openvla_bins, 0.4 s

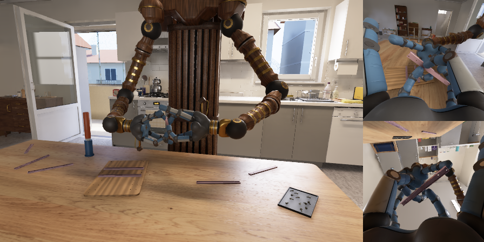R -52 41 917, 98 9 -16, 16 -87 46, 20, tips 0 -20 163, 146 0 157, 0 20 162, -145 0 158. L -58 14 871, -98 -6 21, 16 -87 46, 7, tips 0 13 163, 132 0 168, 0 -14 163, -132 0 168. Base. Camera 408, 1 -98 -20

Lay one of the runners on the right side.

130 128 128 128 128 128 21 128 131 128 128 128 128 128 124 128 128 128 128 128 128 128 128 128 128 0 128 128 128 128 128 128 128 128 128 128 128 128 128 128 128
